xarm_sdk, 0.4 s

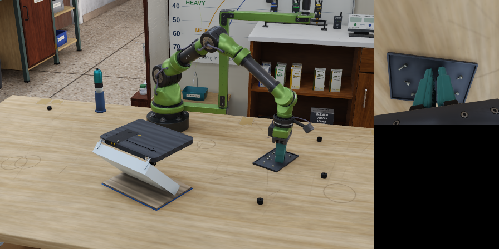R 213 464 21, 0 -2 -100, 99 -12 0, 10. Camera 1824 575 840, -88 -24 -40, -26 97 -1
arm.set_servo_cartesian([212.6, 464.1, 21.4, 179.9, 1.2, 83.3])
arm.set_gripper_position(92)

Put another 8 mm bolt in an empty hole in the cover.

arm.set_servo_cartesian([213.5, 465.8, 16.8, 179.8, 1.0, 83.2])
